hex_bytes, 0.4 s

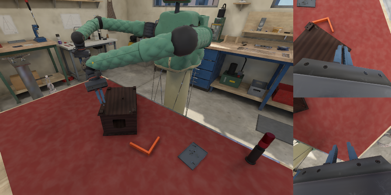R -490 392 1027, 1 100 0, -100 1 -8, 30. L -241 431 595, 33 79 -52, -88 7 -47, 6. Base. Camera 1434, 1 56 83, 100 -1 0

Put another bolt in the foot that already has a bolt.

8077FF800800800800B9F6FC89F86482C7F76D9FFF800800800
